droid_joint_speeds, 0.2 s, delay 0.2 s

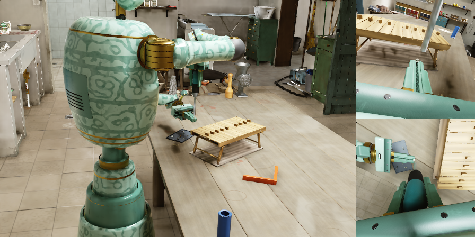R joints 95 18 -90 98 -126 110 31, 440 -34 1051, 0 0 -100, 23 -97 0, 31. L joints 35 8 -32 52 133 -93 104, 451 -18 865, -17 -97 -17, -99 17 0, 2. Torso joints 379. Base. Camera -816 -1275 1507, 64 69 -34, 74 -67 2

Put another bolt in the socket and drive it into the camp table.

[-0.02, -0.06, -0.02, -0.10, -0.01, -0.03, -0.03, 1.00, 0.00, 0.00, 0.00, 0.00, 0.00, 0.00, 0.00, 0.97, 0.000, 0.000, 0.000, 0.00]
